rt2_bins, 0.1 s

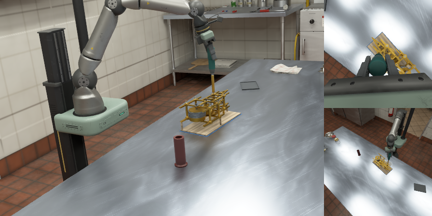R 588 256 1049, 21 20 -96, 70 -71 0, 35. Base. Camera 1365 -1414 1443, -51 80 -32, 85 51 -9

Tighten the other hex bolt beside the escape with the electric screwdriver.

0 128 128 128 128 128 128 198 128 128 128
